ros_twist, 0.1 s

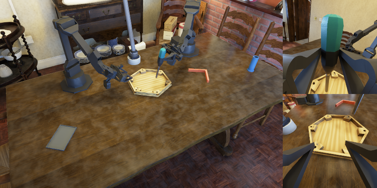R 280 -178 866, -8 83 -55, 100 8 -2, 66. L 384 -4 1000, 29 -96 -2, -94 -29 17, 34. Camera 1238 -595 1619, -66 35 -66, 47 88 0

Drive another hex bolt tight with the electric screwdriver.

right_twist: {linear: {x: 0.013, y: -0.053, z: 0.017}, angular: {x: 0.24, y: -0.02, z: -0.43}}
right_gripper: {position: 0.066}
left_twist: {linear: {x: -0.133, y: -0.125, z: -0.024}, angular: {x: 0.09, y: -0.08, z: -0.27}}
left_gripper: {position: 0.023}
